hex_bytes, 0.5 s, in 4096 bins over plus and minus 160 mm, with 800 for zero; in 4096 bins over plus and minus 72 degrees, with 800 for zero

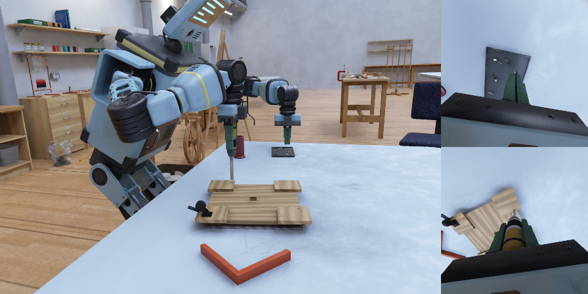R 23 231 954, -2 100 1, 31 0 95, 30. L 280 342 1419, -1 100 -2, 99 0 -16, 2. Base. Camera 385, -1 24 97, 100 4 0

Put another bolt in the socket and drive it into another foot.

777A7050F6A57FE7F8FED4A96836E98BA6DF348FFC800800800
